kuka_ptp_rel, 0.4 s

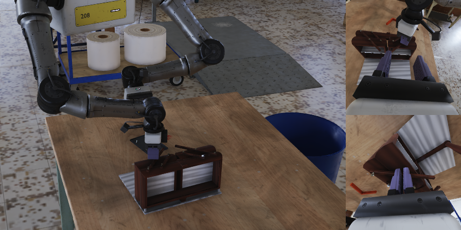R joints 46 15 -81 82 48 -81 13, 455 -15 183, 0 1 -100, -81 59 0, 6. L joints 41 28 -116 123 -43 -92 -81, 307 41 274, 90 -25 -36, -27 -96 -1, 54. Torso joints 584. Base. Camera 1778 -906 1174, -71 52 -46, 58 81 2

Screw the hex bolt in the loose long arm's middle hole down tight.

R: PTP_REL {A1 -4.68, A2 -1.40, A3 6.94, A4 0.28, A5 -5.08, A6 -4.03, A7 32.93}
R: GRIP(0.0)
L: PTP_REL {A1 0.07, A2 0.02, A3 0.04, A4 0.21, A5 0.07, A6 -0.09, A7 -0.14}
SET_torso({t1 -1.2})
